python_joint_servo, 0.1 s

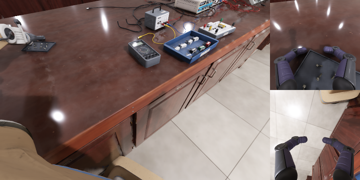R joints 144 42 -127 97 -84 32 55, 414 -366 78, 0 0 -100, 17 99 0, 39, tips 0 -28 130, 0 27 131. L joints 72 77 -71 40 -23 -13 -171, 450 898 6, 53 69 -50, 79 -61 0, 44, tips 0 30 130, 0 -30 131. Torso joints 270. Base. Head 28 50. Camera 124 38 373, 56 30 -77, 47 -88 0
right.servo_j([2.508, 0.730, -2.208, 1.685, -1.463, 0.560, 0.965])
right.gripper.move(0.039)
right.move_thumb(0.000, -0.028, 0.130)
right.move_index(0.000, 0.027, 0.131)
left.servo_j([1.264, 1.339, -1.246, 0.707, -0.396, -0.222, -2.988])
left.gripper.move(0.044)
left.move_thumb(0.000, 0.030, 0.130)
left.move_index(0.000, -0.030, 0.131)
torso.move(0.270)
base.move(0.000, 0.000, 0.000)
head.move(0.489, 0.874)

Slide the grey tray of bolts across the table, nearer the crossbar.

left.servo_j([1.255, 1.338, -1.248, 0.706, -0.389, -0.220, -2.982])
left.move_thumb(0.000, 0.031, 0.130)
